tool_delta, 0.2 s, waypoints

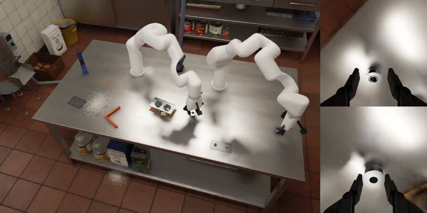R 166 1350 1116, 0 100 0, -94 0 -33, 48. L 720 1332 934, 0 100 0, -82 0 -58, 62. Camera 2156, -3 76 65, 100 4 0

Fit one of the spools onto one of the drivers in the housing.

R501499485500500499482 L500500500
